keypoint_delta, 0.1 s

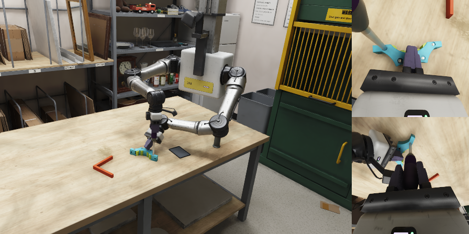R -68 641 1332, 0 100 0, 22 0 -98, 29. L -107 778 1378, -46 61 -64, -82 0 58, 0. Base. Camera 834, 3 39 92, 100 -7 0

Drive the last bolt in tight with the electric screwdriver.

R502483501506499472493499529 L502506501501502500501501501 B500500500
